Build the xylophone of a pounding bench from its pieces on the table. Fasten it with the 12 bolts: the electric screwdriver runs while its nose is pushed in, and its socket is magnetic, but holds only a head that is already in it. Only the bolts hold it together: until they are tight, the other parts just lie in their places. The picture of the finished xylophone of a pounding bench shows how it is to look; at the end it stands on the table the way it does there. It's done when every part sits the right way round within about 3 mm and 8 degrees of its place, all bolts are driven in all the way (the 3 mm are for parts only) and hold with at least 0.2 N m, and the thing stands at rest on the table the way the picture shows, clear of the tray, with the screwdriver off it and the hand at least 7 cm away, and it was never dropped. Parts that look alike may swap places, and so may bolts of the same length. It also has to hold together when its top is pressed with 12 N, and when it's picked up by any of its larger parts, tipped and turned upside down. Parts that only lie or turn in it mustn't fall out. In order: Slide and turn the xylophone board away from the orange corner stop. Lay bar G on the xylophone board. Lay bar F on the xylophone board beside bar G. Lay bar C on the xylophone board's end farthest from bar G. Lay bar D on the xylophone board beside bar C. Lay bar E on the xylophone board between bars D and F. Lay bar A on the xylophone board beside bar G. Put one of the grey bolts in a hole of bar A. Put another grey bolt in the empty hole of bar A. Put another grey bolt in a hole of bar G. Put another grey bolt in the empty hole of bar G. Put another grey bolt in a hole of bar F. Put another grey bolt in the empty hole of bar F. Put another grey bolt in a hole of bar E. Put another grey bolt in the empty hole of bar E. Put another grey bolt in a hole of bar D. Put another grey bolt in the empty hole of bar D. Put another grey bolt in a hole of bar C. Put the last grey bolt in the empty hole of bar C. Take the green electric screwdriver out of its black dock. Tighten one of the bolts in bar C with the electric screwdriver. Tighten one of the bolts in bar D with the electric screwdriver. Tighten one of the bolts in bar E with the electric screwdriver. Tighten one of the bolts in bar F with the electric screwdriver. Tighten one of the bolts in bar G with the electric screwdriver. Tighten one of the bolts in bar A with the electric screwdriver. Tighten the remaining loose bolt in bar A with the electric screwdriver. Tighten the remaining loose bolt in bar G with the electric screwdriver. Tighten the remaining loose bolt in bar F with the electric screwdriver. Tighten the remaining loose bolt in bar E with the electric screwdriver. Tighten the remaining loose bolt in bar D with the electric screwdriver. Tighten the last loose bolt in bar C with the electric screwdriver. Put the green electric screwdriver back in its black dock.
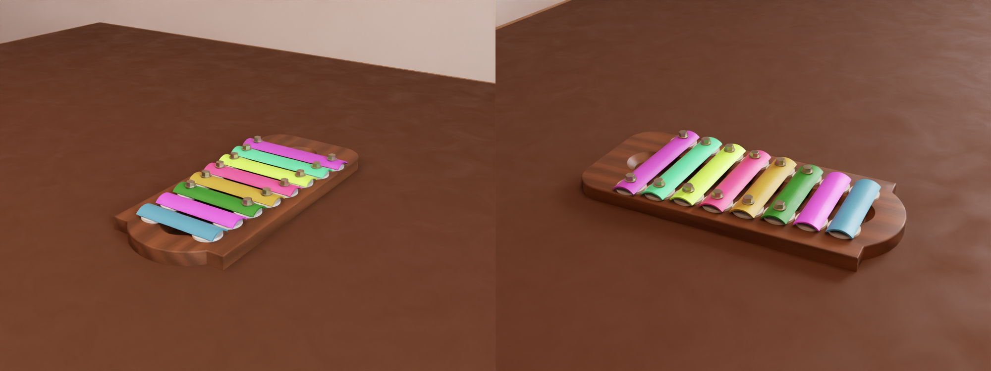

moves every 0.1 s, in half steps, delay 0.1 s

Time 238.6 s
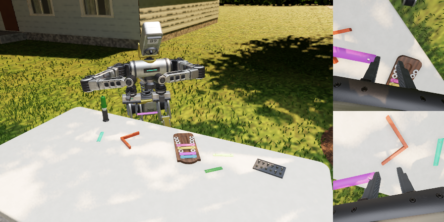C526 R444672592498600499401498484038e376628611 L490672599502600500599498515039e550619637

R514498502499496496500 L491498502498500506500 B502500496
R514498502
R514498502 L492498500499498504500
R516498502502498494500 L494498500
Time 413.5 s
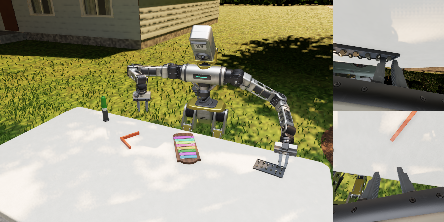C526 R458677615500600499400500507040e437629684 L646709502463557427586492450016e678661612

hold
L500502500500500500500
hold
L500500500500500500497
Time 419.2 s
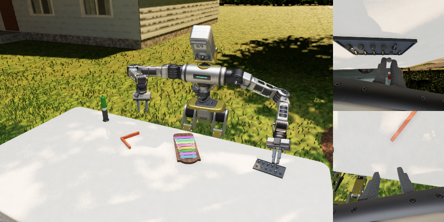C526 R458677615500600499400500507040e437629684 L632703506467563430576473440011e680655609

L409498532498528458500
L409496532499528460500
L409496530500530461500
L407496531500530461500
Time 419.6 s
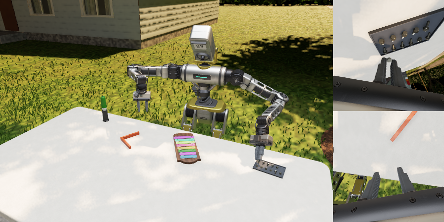C526 R458677615500600499400500507040e437629684 L612702513474571435550452428011e673661601

L407496531501530461500
L408498533502532462500
L408498533503534464500
L405498532505534464500
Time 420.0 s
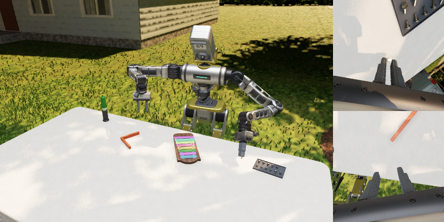C526 R458677615500600499400500507040e437629684 L592702520481578440515442420011e660669590

L402498530505534464500
L402496529505534464500
L402496530506534465500
L404496530506534467500e408478442
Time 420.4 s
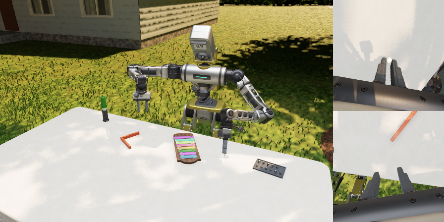C526 R458677615500600499400500507040e437629684 L570701527490584447477446419011e639673578

L406496529509536468500e413450438
L407496531509538468500e410438441
L404496534510538470500e400442456
L405494532512536470500e394444467
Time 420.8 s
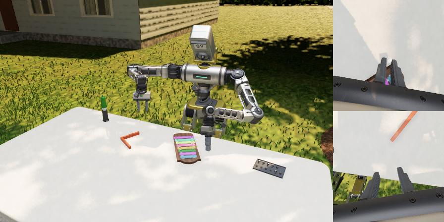C526 R458677615500600499400500507040e437628684 L549700534498589454444461427011e618661566

L407492531512538471500
L410494529513538473500
L415496530513538473500
L425498528512534476500
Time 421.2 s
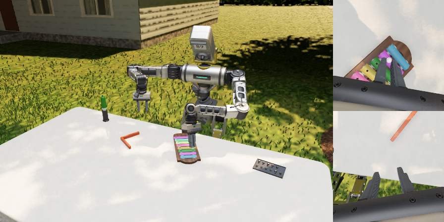C526 R458677615500600499400500507040e437629684 L529699540506592462419483444011e594653565

L438500523510526483500
L460510514505516491500
L483522505501508497500
L496524500
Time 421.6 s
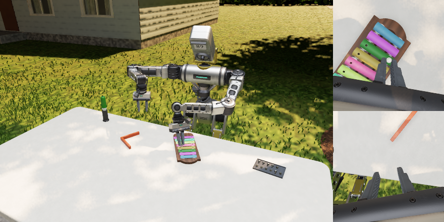C526 R458677615500600499400500507040e437629684 L517700544511593466409496459011e583651569

L498518501
hold
L500502500
hold
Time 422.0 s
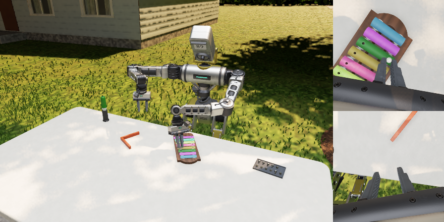C526 R458677615500600499400500507040e437629684 L517703544511593466409496459011e583652569

hold
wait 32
L500502500501500497500
L499506503
hold
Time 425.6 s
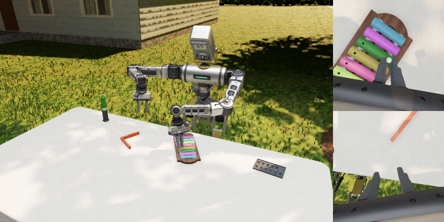C526 R458677615500600499400500507040e437629684 L517704545512594467409497459011e582652569

L498504501
hold
L500504500
hold
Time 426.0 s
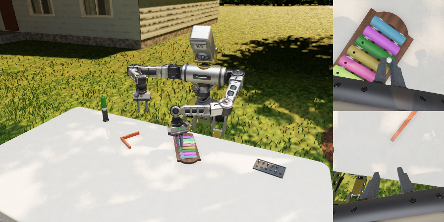C526 R458677615500600499400500507040e437629684 L517705545512593467409497459011e582652570

L499502498
L500504500
L498506501
L500506500
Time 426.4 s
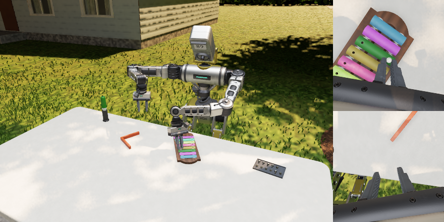C526 R458677615500600499400500507040e437629684 L517705545512593467409497459011e582652570

L501506502
hold
hold
hold
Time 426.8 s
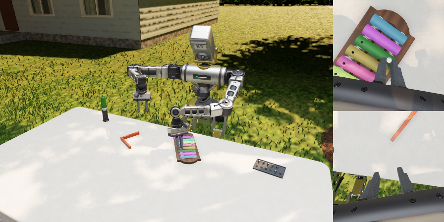C526 R458677615500600499400500507040e437629684 L517706545512593467409497459011e582653570

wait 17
L500500500500500500515
L500500500500500500505
hold
hold
hold
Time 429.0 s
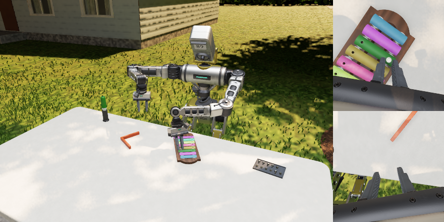C526 R458677615500600499400500507040e437629684 L517706545512593467409497459016e582653570

hold
hold
hold
hold
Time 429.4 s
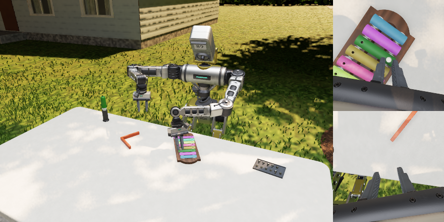C526 R458677615500600499400500507040e437629684 L517706545512593467409497459016e582653570

hold
hold
hold
hold
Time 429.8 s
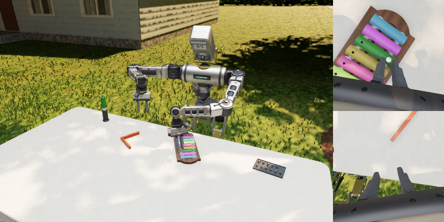C526 R458677615500600499400500507040e437629684 L517706545512593467409497459016e582653570

hold
hold
hold
hold
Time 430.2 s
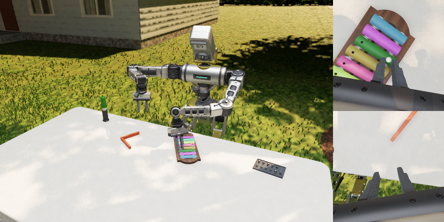C526 R458677615500600499400500507040e437629684 L517706545512593467409497459016e582653570

hold
hold
hold
hold
hold
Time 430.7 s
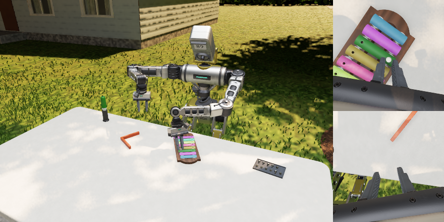C526 R458677615500600499400500507040e437629684 L517706545512593467409497459016e582653570

hold
hold
hold
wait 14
Le499518509
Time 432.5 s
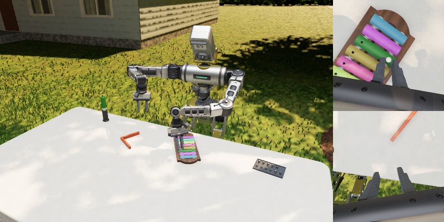C526 R458677615500600499400500507040e437629684 L517706545512593467409497459016e582653570

Le499536518
Le497540520
Le496538521
Le494536524
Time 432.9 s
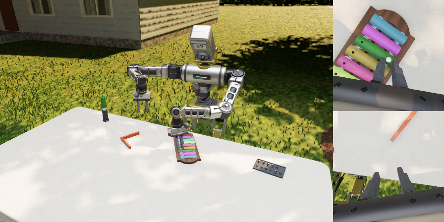C526 R458677615500600499400500507040e437629684 L517706545512594467409497459016e581661574

L500498500
L500496500
L501488497
L501482497
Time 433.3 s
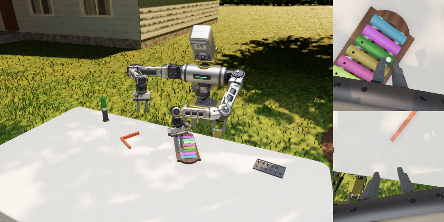C526 R458677615500600499400500507040e437629684 L517705545512594467409497459016e581663576

L503476497499498503500e506482487
L509470494497496503500e515476479
L527476481496486510500e536480471
L546492460493474520500e564492466
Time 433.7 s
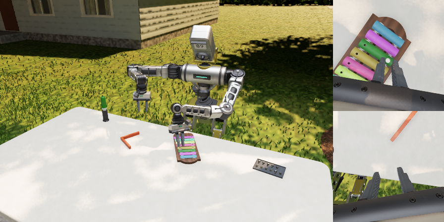C526 R458677615500600499400500507040e437629684 L520699543510593465411492455016e585659571

L565502446490464528500
L575504444489458532500
L577504445491456536500
L578504447491454538500
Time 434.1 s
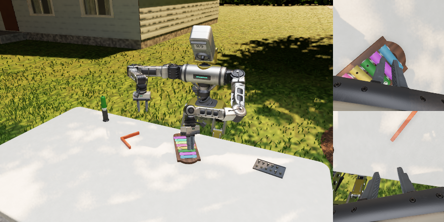C526 R458677615500600499400500507040e437629684 L535700531499591459434469432016e605662567

L579502451492456540500
L579502455492456540500
L581502459495456541500e591526528
L585502464497458540500
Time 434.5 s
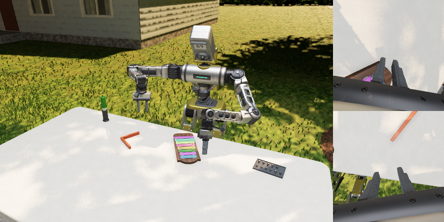C526 R458677615500600499400500507040e437629684 L553701521486587452473450418016e627668571

L588504471497460542500
L590506477500460543500
L591504481502460542500
L593502484503462544500
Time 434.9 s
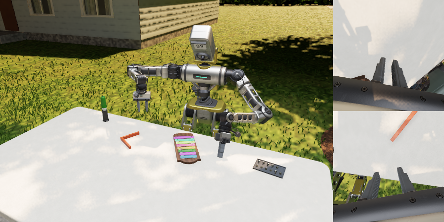C526 R458677615500600499400500507040e437628684 L572701515475580446516448416016e648670581

L593504491503462546500
L593502495505464545500
L594502497508466546500e578472566
L595502501509466548500
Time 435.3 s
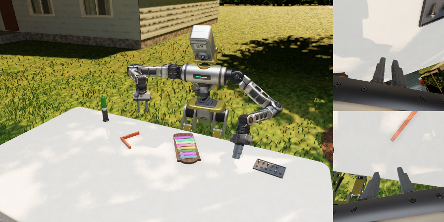C526 R458677615500600499400500507040e437629684 L593702514464571440555465424016e667665595

L589502507507468545500
L580500511507472540500
L574500512509476538500
L565502513510480535500e534444536
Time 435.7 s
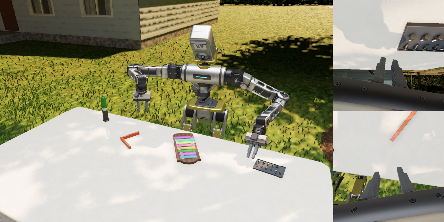C526 R458677615500600499400500507040e437629684 L611701516456562435578491438016e680652606

L561504517508482531500e526462537
L546512514507486523500
L527522509504492511500
L512522502501496504500
